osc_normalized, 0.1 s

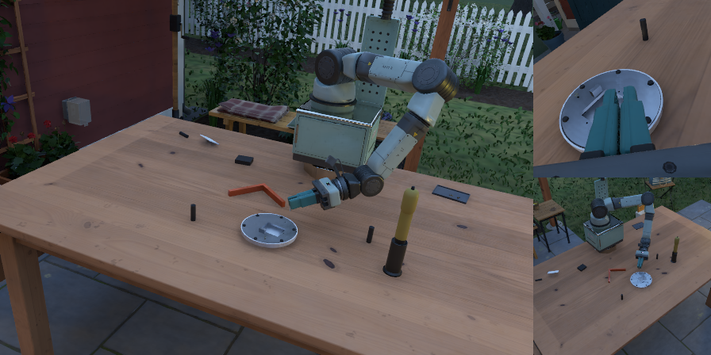R 431 -1 78, 56 -78 -27, -82 -57 -6, 6. Camera 1514 309 696, -84 -31 -44, -38 92 8

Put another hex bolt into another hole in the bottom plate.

[0.011, -0.006, -0.045, -0.015, 0.010, 0.001, 1.00]
